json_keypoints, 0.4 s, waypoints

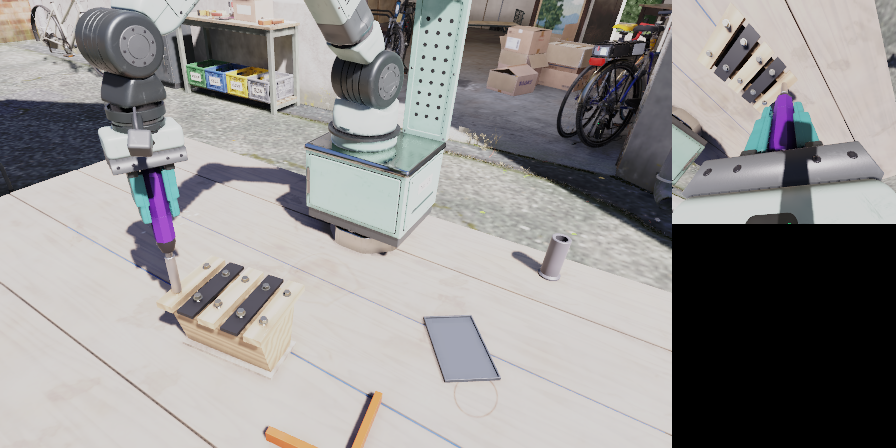R 506 -81 280, 0 1 -100, 92 -40 0, 28. Camera 817 419 596, -72 -45 -53, -55 84 2
{"arm": {"points": [506.2, -82.5, 400.3, 484.3, -71.9, 280.3, 528.7, -91.1, 280.3]}}

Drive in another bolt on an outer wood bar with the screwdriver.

{"arm": {"points": [506.7, -82.4, 396.2, 489.4, -74.7, 276.2, 524.7, -89.8, 276.3]}}
